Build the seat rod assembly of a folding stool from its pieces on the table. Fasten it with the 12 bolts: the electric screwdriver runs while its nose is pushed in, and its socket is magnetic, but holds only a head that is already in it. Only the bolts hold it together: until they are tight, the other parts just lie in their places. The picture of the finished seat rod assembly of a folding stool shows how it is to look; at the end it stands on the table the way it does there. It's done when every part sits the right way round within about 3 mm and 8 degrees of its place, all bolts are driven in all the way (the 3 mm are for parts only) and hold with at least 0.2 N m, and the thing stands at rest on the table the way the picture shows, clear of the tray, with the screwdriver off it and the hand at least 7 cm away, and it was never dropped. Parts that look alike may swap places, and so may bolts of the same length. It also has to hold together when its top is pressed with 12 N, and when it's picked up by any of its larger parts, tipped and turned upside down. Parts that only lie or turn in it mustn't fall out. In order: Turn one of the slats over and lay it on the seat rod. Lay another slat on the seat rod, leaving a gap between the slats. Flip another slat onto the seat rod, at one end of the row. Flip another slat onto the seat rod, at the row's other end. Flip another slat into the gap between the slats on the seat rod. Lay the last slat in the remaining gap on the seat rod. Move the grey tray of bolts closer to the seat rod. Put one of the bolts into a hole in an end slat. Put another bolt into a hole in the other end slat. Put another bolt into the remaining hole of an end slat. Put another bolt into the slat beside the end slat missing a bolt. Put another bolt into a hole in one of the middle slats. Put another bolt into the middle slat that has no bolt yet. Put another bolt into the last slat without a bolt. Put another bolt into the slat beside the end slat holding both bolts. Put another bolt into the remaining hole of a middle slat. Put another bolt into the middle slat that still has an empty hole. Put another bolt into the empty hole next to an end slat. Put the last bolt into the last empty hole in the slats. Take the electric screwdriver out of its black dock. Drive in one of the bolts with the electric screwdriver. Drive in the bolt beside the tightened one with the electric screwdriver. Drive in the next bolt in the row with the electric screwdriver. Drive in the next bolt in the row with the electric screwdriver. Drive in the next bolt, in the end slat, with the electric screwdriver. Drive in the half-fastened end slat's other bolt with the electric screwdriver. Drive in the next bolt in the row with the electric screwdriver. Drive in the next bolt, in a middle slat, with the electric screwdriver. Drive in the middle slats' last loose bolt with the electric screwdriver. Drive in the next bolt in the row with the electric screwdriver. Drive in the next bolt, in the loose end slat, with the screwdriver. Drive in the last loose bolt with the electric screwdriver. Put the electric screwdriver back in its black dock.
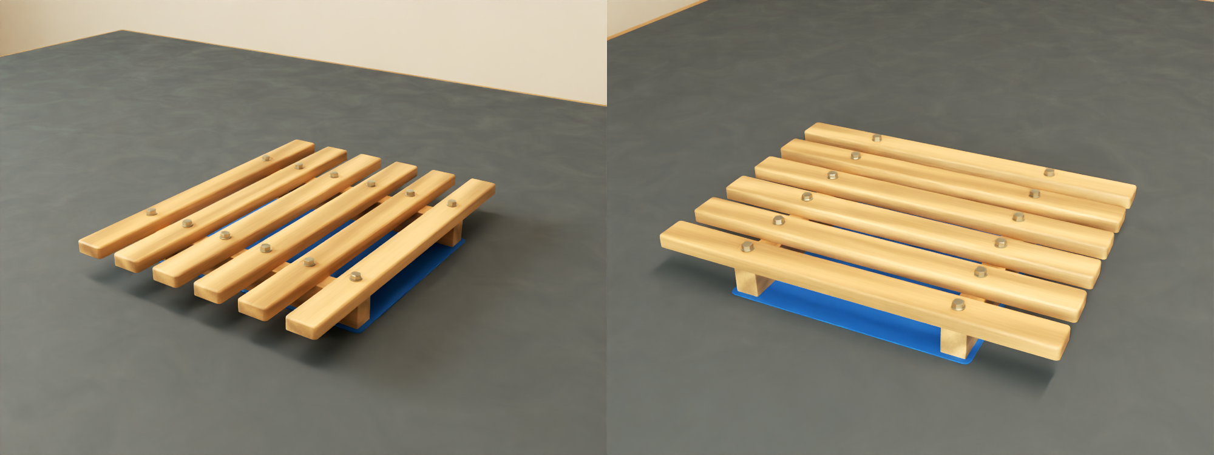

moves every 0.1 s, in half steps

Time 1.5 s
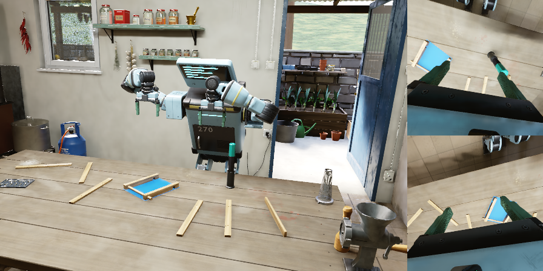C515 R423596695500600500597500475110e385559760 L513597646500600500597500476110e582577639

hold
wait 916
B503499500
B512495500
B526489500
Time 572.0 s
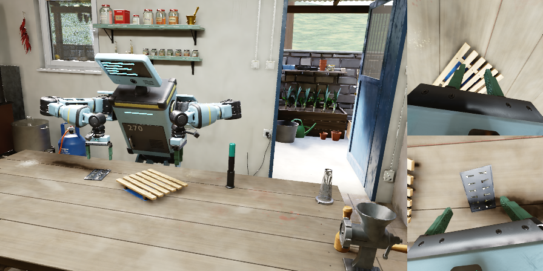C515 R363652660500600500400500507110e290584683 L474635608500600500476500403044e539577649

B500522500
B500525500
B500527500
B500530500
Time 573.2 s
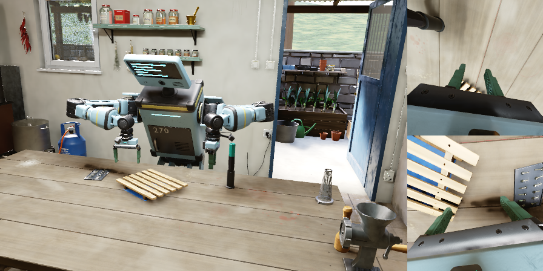C515 R404652649500600500400500508110e331584673 L515635598500600500476500403044e580577639

L500500500 B500537500
B500536499
B500535499
B500533500
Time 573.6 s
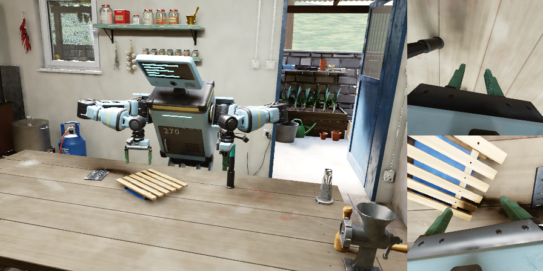C515 R420652646500600500400500508110e347584669 L531635594500600500475500403044e596577635

B500530500
B500528500
B500526500
B500523500
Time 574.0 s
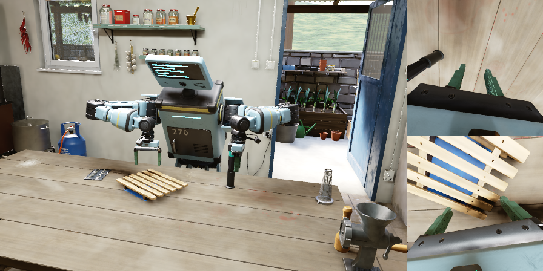C515 R432652642500600500400500508110e359584666 L543635591500600500475500403044e608577632

B501520500
B501517500
B500514500
B500510500
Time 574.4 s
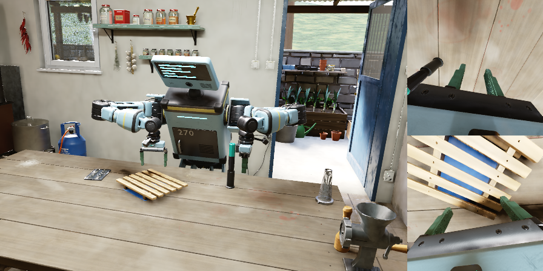C515 R439652640500600500400500508110e367584664 L551636588500600500475500403044e616577629

B500506500
hold
hold
hold
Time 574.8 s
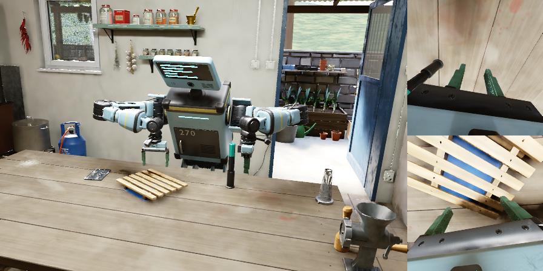C515 R441652640500600500400500508110e368584663 L552635588500600500475500403044e617577629

hold
hold
hold
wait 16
R500496500
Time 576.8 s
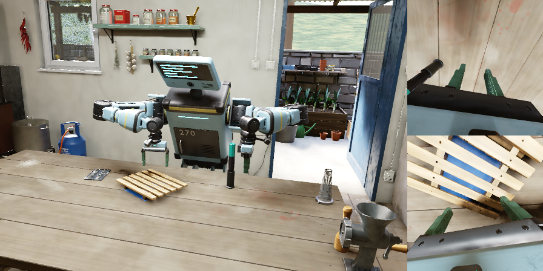C515 R441652640500600500400500508110e368584663 L552635588500600500475500403044e617577629

R498492500
R498484500
R500478500
R498472500500498498500
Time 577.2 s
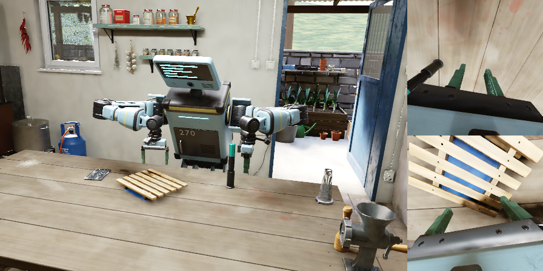C515 R441648640500600499400500508110e368582664 L552635588500600500475500403044e617577629

R490470501498494498460
R478474503495490497460
R468478505493486493460
R456484506491480491460
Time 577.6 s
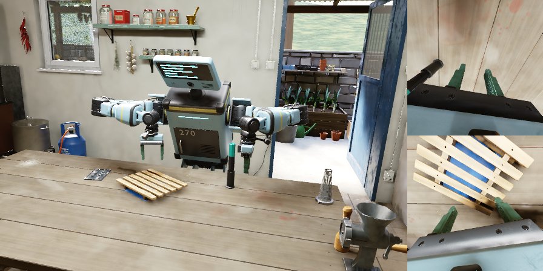C515 R436642641503600496400503501080e363581672 L552635588500600500475500403044e617577629

R447490510488476490460
R439496511486474488460
R435500512486472488463
R435502512486470488500
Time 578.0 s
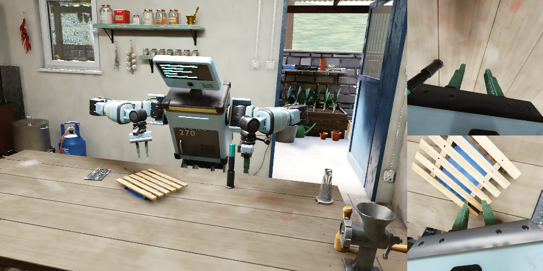C515 R423641643514598488403511480022e353585694 L552635588500600500475500403044e617577629

R437504511486470488500
R437506511486470488500
R437506511486470488500
R437506511486470488500
